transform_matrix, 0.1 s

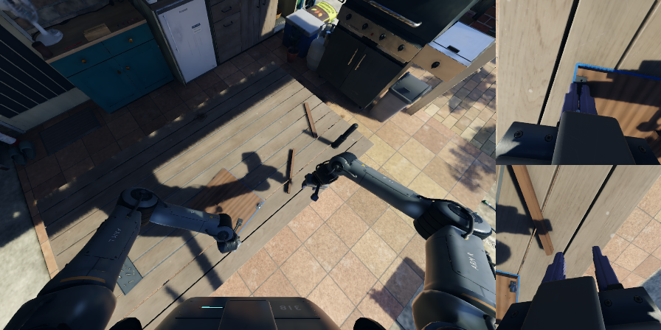R 422 -312 112, 0 1 -100, -19 -98 -1, 44. L 172 79 30, 1 0 -100, 64 77 1, 7. Base. Head 0 69. Camera 216 0 943, 36 0 -93, 0 -100 0
right matrix: 0.982 -0.191 0.001 0.422 -0.191 -0.982 0.007 -0.312 -0.001 -0.007 -1.000 0.112; gripper: 0.044
left matrix: -0.766 0.643 0.011 0.172 0.643 0.766 0.002 0.079 -0.007 0.009 -1.000 0.030; gripper: 0.007
base: 0.000 0.000 0.000
head: 0.001 1.200

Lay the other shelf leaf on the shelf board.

left matrix: -0.766 0.643 0.013 0.172 0.643 0.766 -0.001 0.079 -0.010 0.008 -1.000 0.027; gripper: 0.000
